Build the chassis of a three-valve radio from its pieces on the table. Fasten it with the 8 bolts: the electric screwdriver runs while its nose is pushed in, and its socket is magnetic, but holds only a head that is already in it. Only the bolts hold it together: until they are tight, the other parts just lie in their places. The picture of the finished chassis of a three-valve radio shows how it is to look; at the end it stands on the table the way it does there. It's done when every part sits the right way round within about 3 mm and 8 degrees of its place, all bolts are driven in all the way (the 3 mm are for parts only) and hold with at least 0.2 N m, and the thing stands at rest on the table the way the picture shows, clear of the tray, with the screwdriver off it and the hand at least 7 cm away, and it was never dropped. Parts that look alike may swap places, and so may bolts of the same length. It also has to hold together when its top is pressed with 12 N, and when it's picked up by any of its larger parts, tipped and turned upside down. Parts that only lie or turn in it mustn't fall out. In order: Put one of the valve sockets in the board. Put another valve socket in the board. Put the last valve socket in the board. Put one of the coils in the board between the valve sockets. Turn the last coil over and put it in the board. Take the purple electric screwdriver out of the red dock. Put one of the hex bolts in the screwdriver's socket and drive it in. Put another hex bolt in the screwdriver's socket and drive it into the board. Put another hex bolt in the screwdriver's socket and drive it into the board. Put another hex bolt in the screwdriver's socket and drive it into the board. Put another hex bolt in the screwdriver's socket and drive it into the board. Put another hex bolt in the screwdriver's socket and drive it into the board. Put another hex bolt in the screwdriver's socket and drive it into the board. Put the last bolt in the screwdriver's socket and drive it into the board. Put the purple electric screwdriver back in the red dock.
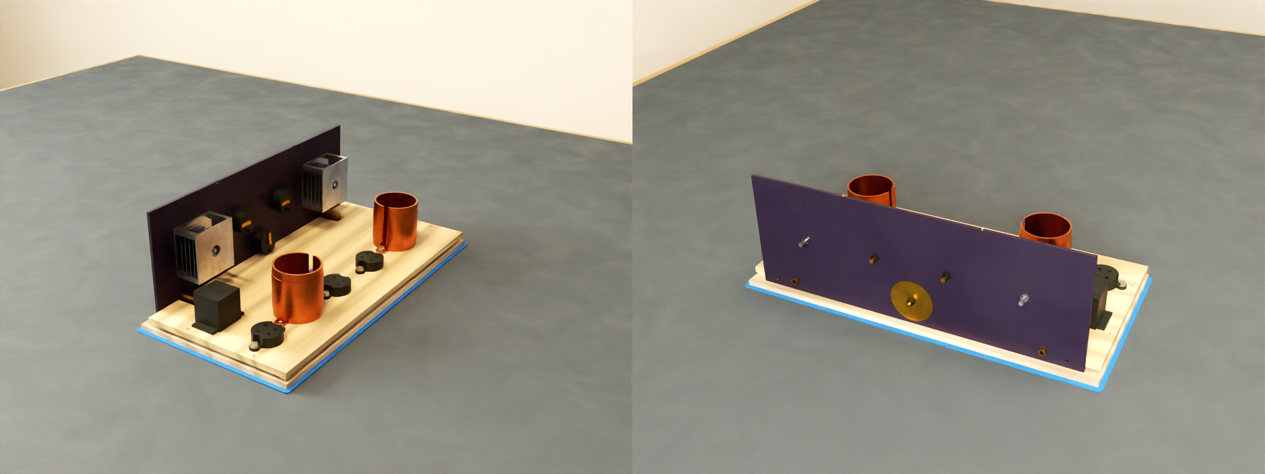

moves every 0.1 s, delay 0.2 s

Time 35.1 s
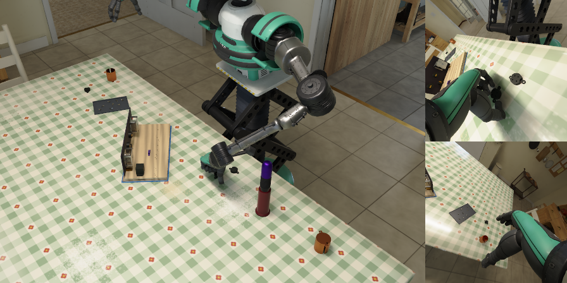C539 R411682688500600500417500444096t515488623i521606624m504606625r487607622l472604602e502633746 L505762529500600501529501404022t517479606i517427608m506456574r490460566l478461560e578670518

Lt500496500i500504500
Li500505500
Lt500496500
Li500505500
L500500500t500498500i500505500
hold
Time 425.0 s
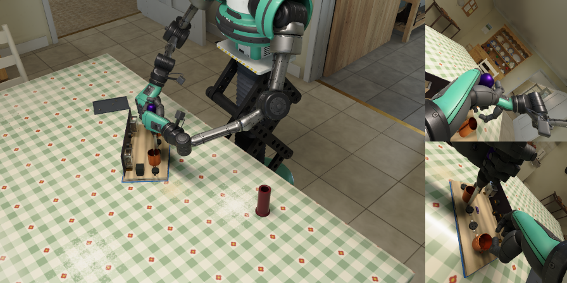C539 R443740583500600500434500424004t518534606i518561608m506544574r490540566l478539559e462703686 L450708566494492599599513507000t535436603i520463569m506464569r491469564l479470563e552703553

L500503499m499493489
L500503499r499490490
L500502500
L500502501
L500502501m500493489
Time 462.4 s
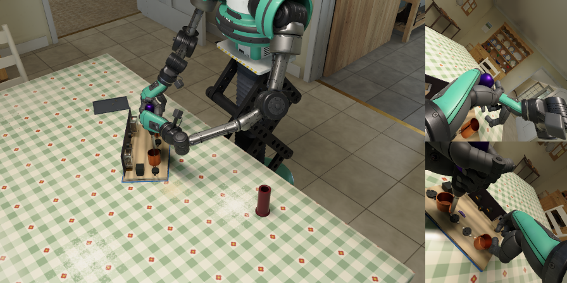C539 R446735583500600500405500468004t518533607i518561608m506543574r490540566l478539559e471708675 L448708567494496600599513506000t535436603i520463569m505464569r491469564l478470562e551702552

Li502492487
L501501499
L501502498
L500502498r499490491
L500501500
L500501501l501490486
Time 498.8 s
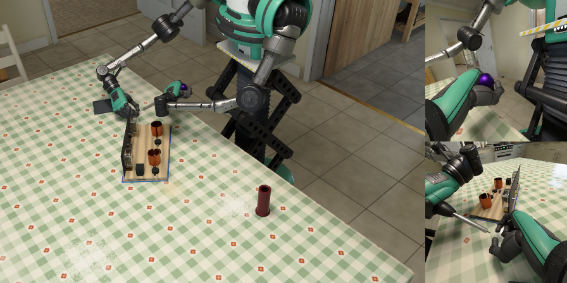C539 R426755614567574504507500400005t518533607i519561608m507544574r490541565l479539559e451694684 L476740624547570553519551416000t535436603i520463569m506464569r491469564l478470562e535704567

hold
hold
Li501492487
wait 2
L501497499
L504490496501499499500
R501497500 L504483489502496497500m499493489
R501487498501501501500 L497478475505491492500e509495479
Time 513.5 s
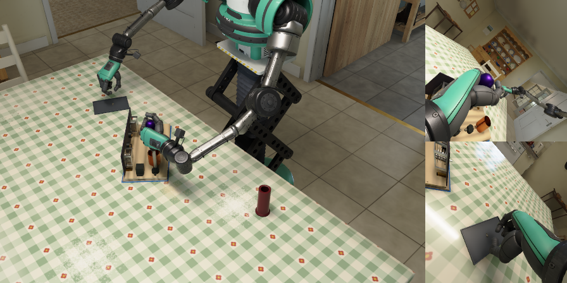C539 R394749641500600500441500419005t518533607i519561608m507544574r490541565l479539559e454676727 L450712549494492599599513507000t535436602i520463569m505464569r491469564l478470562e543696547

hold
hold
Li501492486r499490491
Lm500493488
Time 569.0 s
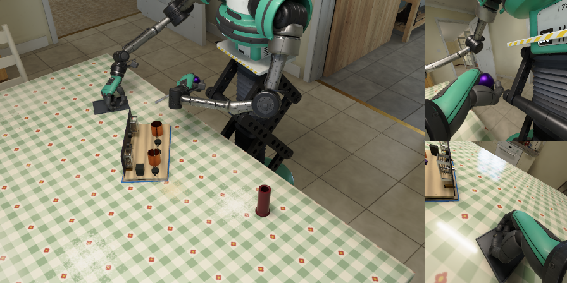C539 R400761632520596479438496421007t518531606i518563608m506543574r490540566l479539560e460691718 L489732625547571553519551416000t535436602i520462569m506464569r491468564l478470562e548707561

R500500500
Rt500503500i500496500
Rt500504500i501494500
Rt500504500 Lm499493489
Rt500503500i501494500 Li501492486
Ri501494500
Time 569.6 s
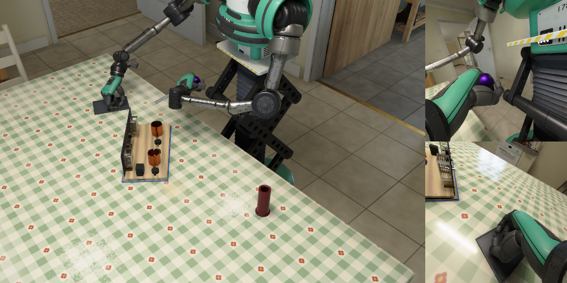C539 R400761632520596479438496421001t518534606i519558608m506543574r490540566l479539560e461691718 L489732625547571553519551416000t535436602i520462569m506464569r491468564l478470562e548707561

Rt500502500
Rt500502500i500496499
R500500500t500503500 Lm500493489
Rt500503500
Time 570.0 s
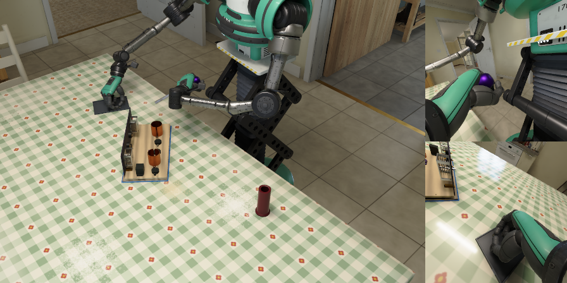C539 R400761632520596479438496421000t518537606i519552608m506543574r490540566l479539560e461691718 L489732625547571553519551416000t535436602i520462569m505464569r491468564l478470562e548707561

Rt500504500
Rt500500499 Li502492486
Rt500501498i501497498m500500498r500500499l500500499
Rm500500497r500500497l500500497
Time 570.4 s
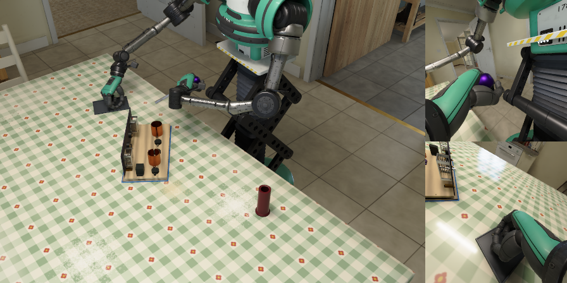C539 R400761632520596479438496421000t518539607i519552608m506543574r490540566l479539560e460691718 L489732625547571553519551416000t535436602i520463569m505464569r491468564l478470562e548707561

R500500500t500502499m500500497
Rm500500497r500500497
Rm500500497r500501498l501501498
hold
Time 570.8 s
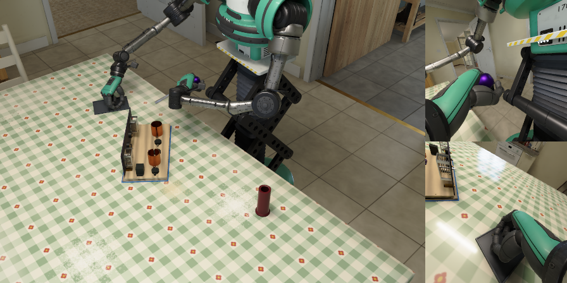C539 R400761632520596479438496421000t518538606i520551608m507543571r490540563l478539557e460691718 L489732625547571553519551416000t535436602i520463569m505464569r491468564l478470562e548707561

Rr500501499
hold
Re506507497 Lm501493489
Rm500501499 Li501492486
hold
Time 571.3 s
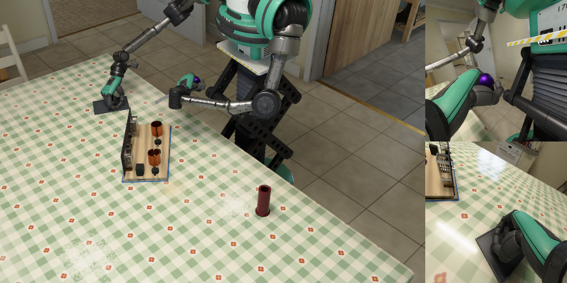C539 R400761632520596479438496421000t518538606i520551608m507543569r490541561l479540555e461692718 L489732625547571553519551416000t535436602i520463569m505464569r491468564l478470562e548707561

Lm500493489
hold
hold
hold
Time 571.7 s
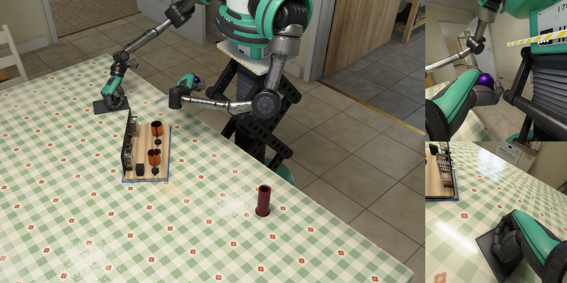C539 R400761632520596479438496421000t518538606i520551608m507544568r490541561l479540555e462693717 L489732625547571553519551416000t535436602i519462569m505464569r491468564l478470562e548707561

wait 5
Lm499493489
hold
hold
Li500492486
Lm500493489
hold
hold
hold
Rt501502500
Li501492486
hold
hold
Rt500502499
hold
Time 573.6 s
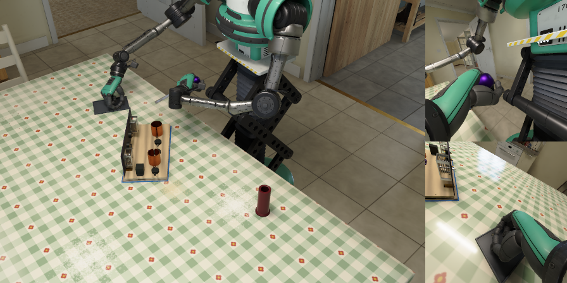C539 R400761632520596479438496421000t518538606i520551608m507544568r490541561l479540555e462693717 L489732626547571553519551416000t535436602i520462569m505464569r491468564l478470562e548707561

hold
Li502492486
Lr498490492
hold
Lm501493489
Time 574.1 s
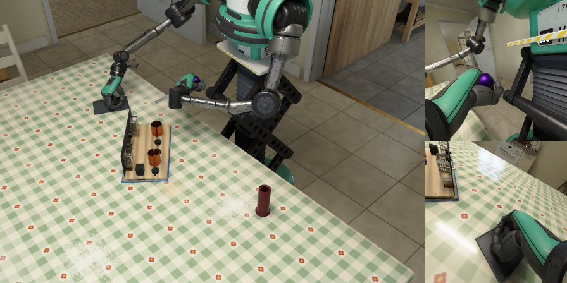C539 R400761632520596479438496421000t518538606i520551608m507544568r490541561l479540555e462693717 L489732625547571553519551416000t535436602i520463569m506464569r491468564l478470562e548707561

hold
Lr499490491
Lm500493489
hold
hold
hold
Li501492486
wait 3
R502494499499499499500 L494503500
R505486497499496497500 L485508499
R512486490499489493500 L478511499m499493489
R521491482498480488500 L476513499
R527495476496475485500 L478512499
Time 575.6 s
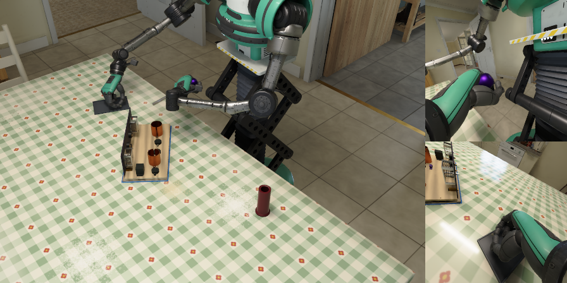C539 R403758630526594480444498417000t518538606i520551608m507544568r490541561l479540555e461692717 L484735625547570553519551416000t535436602i520463569m506464569r491468564l478470562e543706563

R528495474496473484500 L482509498
R528495475496474485500 L489504499
R526494478497477486500 L496501499
R523496482498480488500 Lm500493489
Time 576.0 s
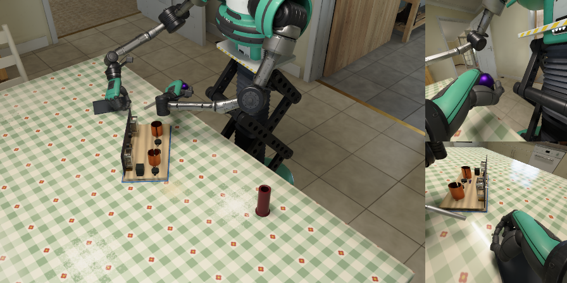C539 R415756620552585490478502403000t518538606i520551608m507544568r490541561l479540555e454695702 L476740625547570553519551416000t535436602i520463569m505464569r491468564l478470562e535705566

R519497484498483490500
R514499488498488492500 Li500492486
R510502492499492495500
R506503496500495497500
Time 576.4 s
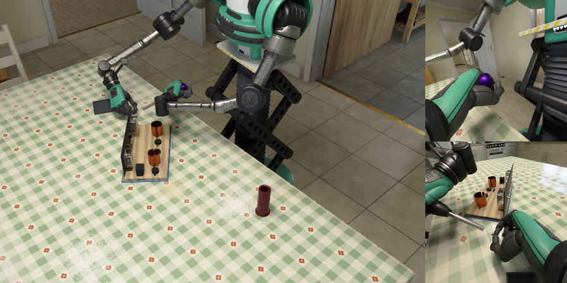C539 R424754614565576502502501400000t518538606i520551608m507544568r490541561l479540555e451694688 L476740624547571553519551416000t535436602i520462569m505464569r491468564l478470562e535705566

hold
hold
Li501492486
hold
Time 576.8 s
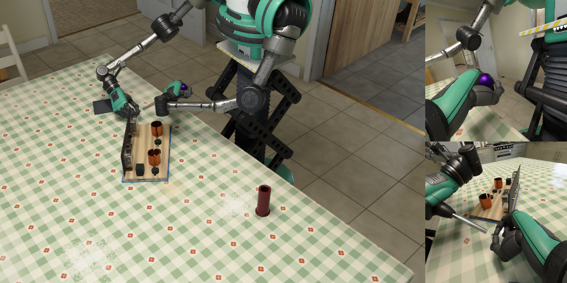C539 R426755613567574505507500400000t518538606i520551608m507544568r490541561l479540555e450694684 L476740624547571553519551416000t535436602i520462569m506464569r491468564l478470562e535705566

hold
Lm501493489
hold
Lr499490491
hold
Li502492486
hold
hold
Lm500493488
hold
hold
Lm499493489
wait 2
Li501492487
Rt501504498i501496498r500500499l500500499 L498502500500500500500
Rt501505498m500500498r500501497l500500498 L495505500
Ri500495497m500500497 L494505499m500493489
Rr499501497l500501498 L496502499
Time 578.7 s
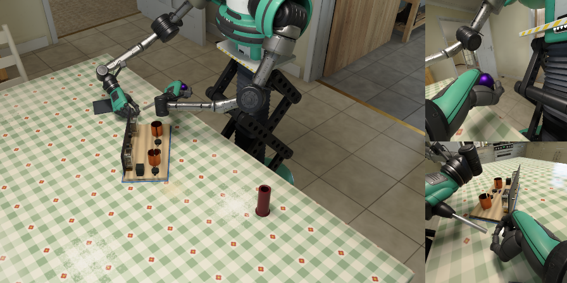C539 R426755613567574505507500400000t518538606i520551608m507544568r490541561l479540555e450694684 L475741625547570553519551416000t535436602i520462569m505464568r491468564l478470562e534704567

Rm500500497r499501498l500501498
Rm500501498r500501498 L500499500i501492486
Rm500501498r500501498l500501498
hold
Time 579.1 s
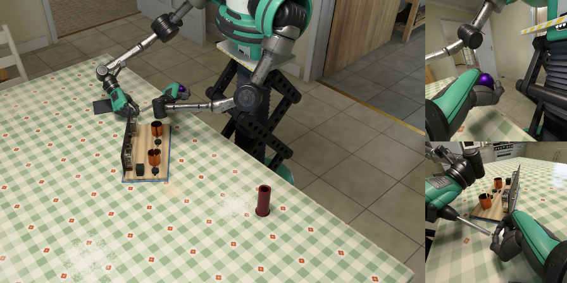C539 R426755613567574505507500400000t518539607i519551608m507545564r490543557l478542552e450694684 L474742624547570553519551416000t535436602i520463569m505464568r491468564l478470562e533704567

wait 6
L498499500
L497499499
L497499499
R500499500 L497500500
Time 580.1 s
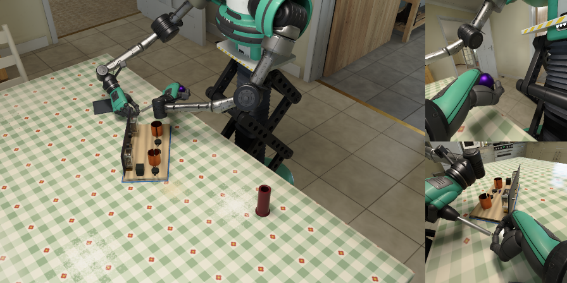C539 R426755613567574505507500400000t518539607i519551608m507545563r490543556l478542551e450694684 L473742624547570553519551416000t535436602i520463569m505464568r491468564l478470562e532704568

L497500501
R501499500 L497500500m501493489
L498500500
L499500500
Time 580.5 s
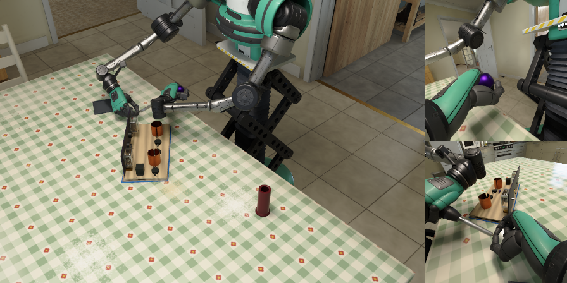C539 R425755613567574505507500400000t518539606i519551608m507545563r490543556l478542551e450694684 L473742624547570553519551416000t535436602i520463569m506464568r491468564l478470562e531703568

Lm500493489
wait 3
Li500492486
hold
hold
Lm499493489
Rt502509495i502491494m500499501r500500501l501499501
Rt502513492i503487491 Li501492486
Rt502514491i503486490 L498500500
Rt503515491m500501499 L497501500
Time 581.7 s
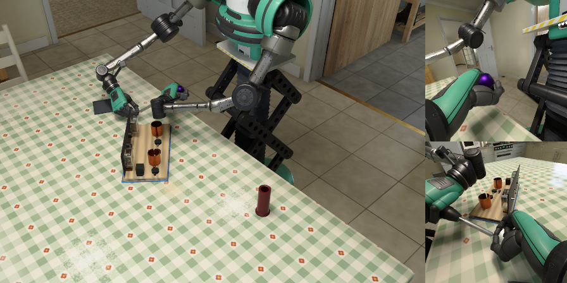C539 R425755613567574505507500400000t518539606i519551608m507544564r490543556l479542551e450694684 L473742624547571553519551416000t535436602i520462569m505464568r491468564l478470562e531703568

Rr500500499l500500499 L497501500
L497501500
Ri503486489 L496501500
L496502500
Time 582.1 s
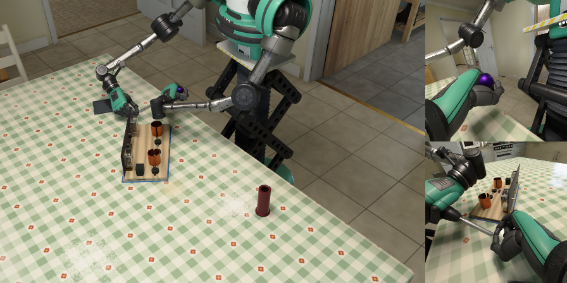C539 R425755614567574505506501400000t518539606i519551608m507545563r490543556l478541551e450694684 L472743624546571553519551416000t535436602i520462569m505464568r491468564l478470562e531703568

Lm500493490
Li501492486
hold
hold
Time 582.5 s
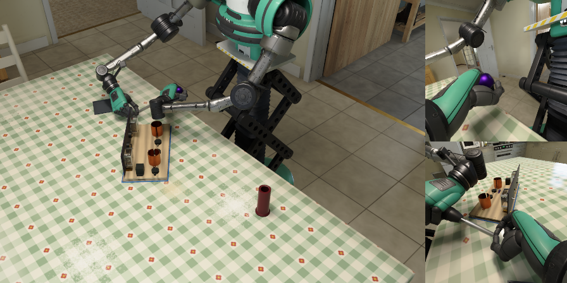C539 R425755614567574505506501400000t518539606i519551608m507545563r490543556l478541551e450694684 L471743625546571553519551416000t535436602i520462569m505464569r491468564l478470562e530703569

Lm500493489
L501498499
L502497499
L502497499i502492486
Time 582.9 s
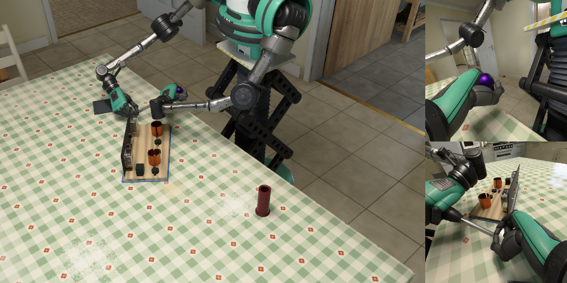C539 R425755614567574505506500400000t518539606i519551608m507545563r490543556l478541551e450694684 L471743624546571553519551416000t535436602i520462569m505464569r491468564l478470562e530703569

L502498500
L501498500
L500499500
hold
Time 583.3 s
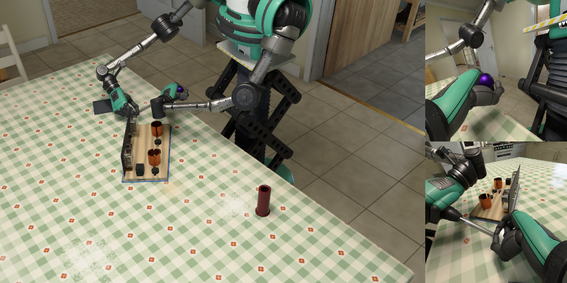C539 R426755613567574505507500400000t518539606i519551608m507545563r490543556l478541551e450694685 L472742624547571553519551416000t535436602i520463569m505464569r491468564l478470562e531703568

Li501492486
hold
hold
Lr498490491
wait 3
R501500500t501507496i501492495 L500499500
Rt501500500i500499500 L501498500
Rt499499500i499501500 L502497499r499490491
Rt499498500i497502500 L502496499
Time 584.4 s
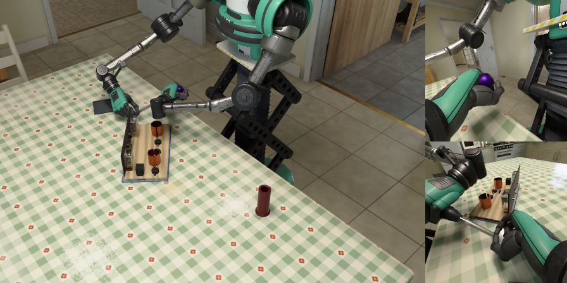C539 R425755613567574505507500400000t518539607i522551608m507545563r490543556l478541551e450694684 L472742624547571553519551416000t535436602i520463569m505464569r491468564l478470562e531703568

Rt500497500i499503500 L504495500500500500500
Rt500497500i499503500 L505496500i501492486
Rt500494500i499508500m500499504r500500503l500500502 L506496500
Rt500497500m500498507r500499504l500499503 L507495500
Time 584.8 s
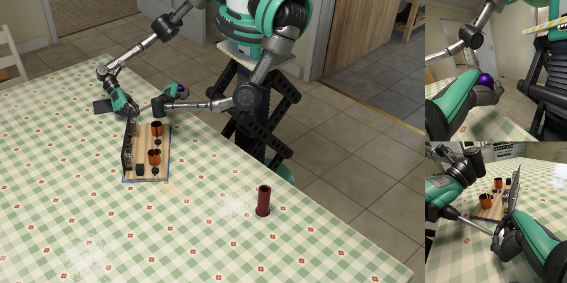C539 R426755613567574505507500400000t518537607i519553608m507545563r490543556l478541551e450694685 L474741624547570553520551416000t535436602i520463569m505464569r491468564l478470562e533704567

Rm500498507r500498507l501498506 L506495500
Rm500499507l500499504
Rr500500504
Rm500501503r500500502l500500502
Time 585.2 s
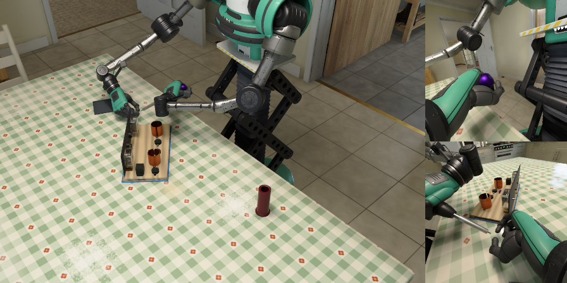C539 R426755613567574505507500400004t518533607i518561608m507543571r490541562l479540556e450694685 L476739624547570553520551416000t535436602i520463569m505464569r491468564l478470562e535705566

Rr500500502
Rm499500501r500499502l501499503
hold
hold
hold
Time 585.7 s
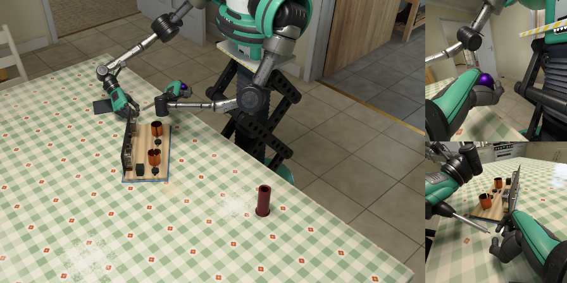C539 R426755613567574505507500400004t518533607i518561608m506543574r490540566l479539560e450694685 L476739624547570553520551416000t535436602i520463569m505464569r491468564l478470562e535705566

hold
Lm501493489
hold
hold
hold
Lm500493488
hold
hold
Lr499490491
Lm500493489
hold
Li500492486
Lm499493489
hold
Li501492486
hold
Lm500493489
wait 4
Lm500493489
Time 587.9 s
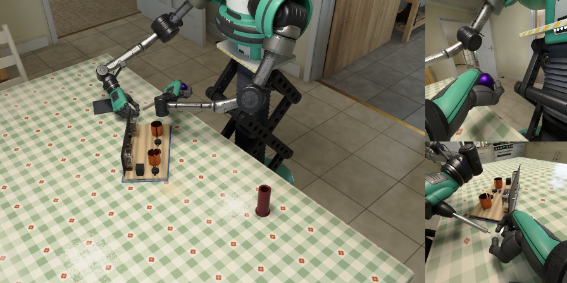C539 R426755613567574505507500400004t518533607i518561608m506543574r490540566l479539560e450694685 L476739624547570553520551416000t535436602i520462569m505464568r491468564l478470562e535705566

hold
hold
hold
hold
Li502492486
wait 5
Li501492486l501491486
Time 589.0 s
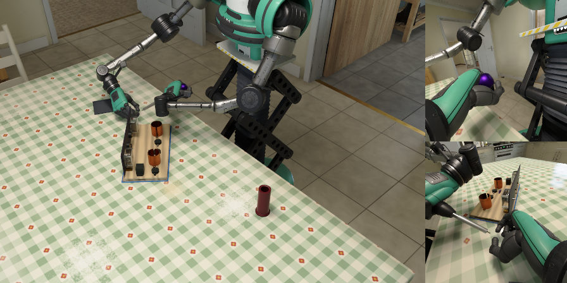C539 R426755613567574505507500400004t518533607i518561608m506543574r490540566l479539560e450694685 L476739624547570553520551416000t535436602i520463569m505464568r491468564l478470562e535705566

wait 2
L501497500
L506489499l500491487
L508478497500499500500
L503463492501497498500
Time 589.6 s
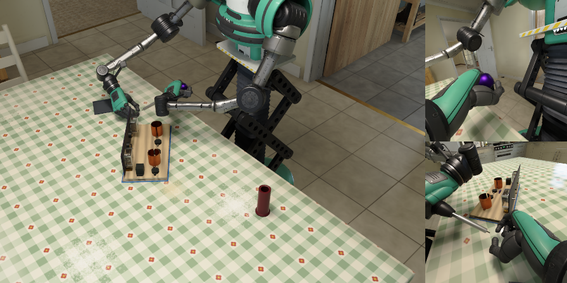C539 R426755613567574505507500400004t518533607i518561608m506543574r490540566l479539560e450694685 L477738624547570553520551416000t535436602i520463569m505464568r491468564l479470562e537705566

R500496500 L498454488502496497500
R501488499500501501500 L495449485503496496500e502493485
R502477496501504502500 L495448485503496496500
R505465491503509503500 L494447485503495496500
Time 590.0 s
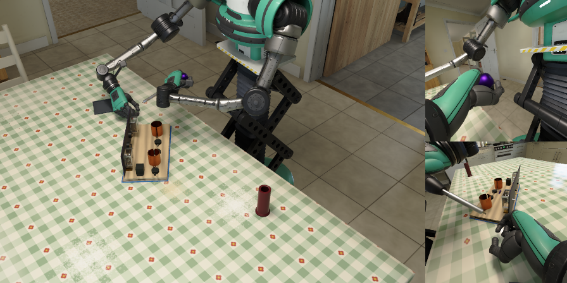C539 R426753613566575504506500400004t518533607i518561608m506543574r490540566l479539560e450694686 L477720620547567558526552419000t535436602i520463569m505464568r491468564l478470562e540704561

R509456485505513505500 L494451482504494494500
R512452481506516506500 L491462470506491491500
R513456477507519507500 L487476458508488488500
R516468472508523509500 L484490450510485486500
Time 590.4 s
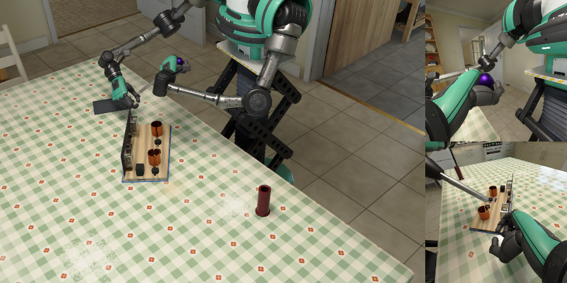C539 R429736607561579499489507401004t518533607i518561608m506543574r490540566l479539560e452693698 L474700612547559566539554425000t535436602i520463569m505464568r491468564l478470562e540701555

R518481467509526510500 L482498447511484484500
R520491464510528511500 L483502447511483484500
R520496463510528511500 L483502447510483484500
R519498463510528511500 L484502447510483484500i500492486e505493488
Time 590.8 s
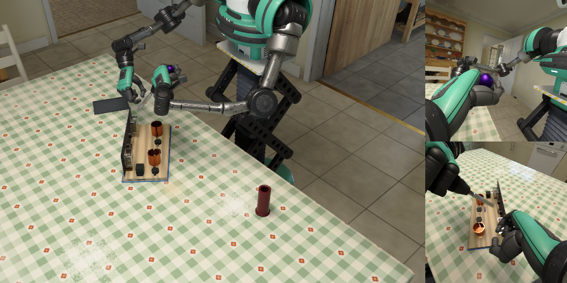C539 R435728594546588490453515413004t518533607i518561608m506543574r490540566l479539560e452693700 L467697590540537584566552446000t535436602i520463569m505464568r491468564l478470562e543700551

R519499462510529512500 L484502447510483484500
R519499462510529512500 L484503447510483484500
R520502462510529512500 L485503448510483484500
R519510463511529512500 L486504450509484484500
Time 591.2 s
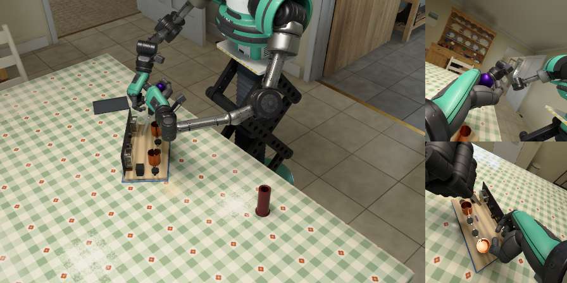C539 R443727579526596488420514441004t518533607i518561608m506543574r490540566l479539560e455698683 L460697568524514596587540472000t535436602i520462569m505464568r491468564l478470562e545697547

R519520464511527512500 L486506453509485485500m501493490
R517531469510524510500 L487508458508486487500i501492486
R514537475508520509500e523495453 L489511466506488489500
R511533482506515507500e515491463 L492515476504491492500
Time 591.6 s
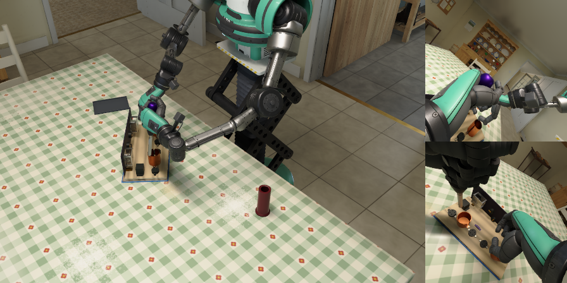C539 R449735564507600494403506477004t518533607i518561608m506543574r490540566l479539560e464699658 L454699548504497600597522497000t535436602i520462569m506464568r491468564l478470562e544694544

R507523488504510505500 L495517485502494495500
R503511495502505502500e504494486 L498516494501497497500
L499512499m500493490
L500506502i502492487
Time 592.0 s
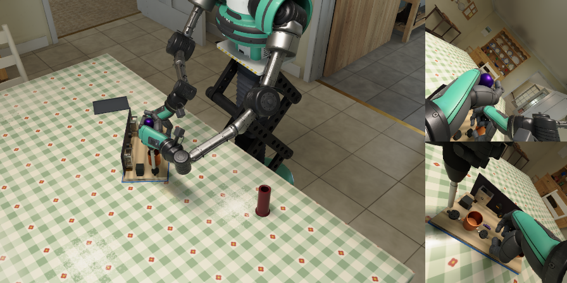C539 R452745558500600500400500493004t518533607i518561608m506543574r490540566l479539560e469696646 L451705541494491599599514507000t535436602i520462569m506464568r491468564l478470562e541693544

hold
hold
Lm499493489
hold
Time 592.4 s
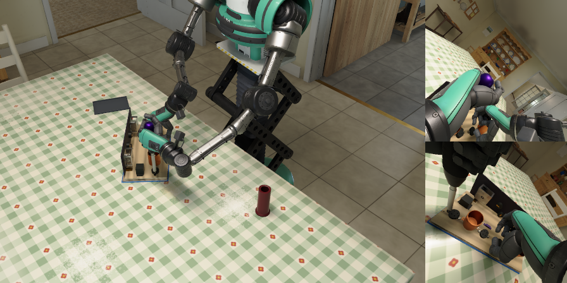C539 R452745559500600500400500493004t518533607i518561608m506543574r490540566l479539560e469696646 L451707541494491599599513507000t535436602i520462569m506464568r491468564l478470562e540693544

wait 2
L500499500499500500500
hold
Li501492486
Ll500491488
L500499500499500500500
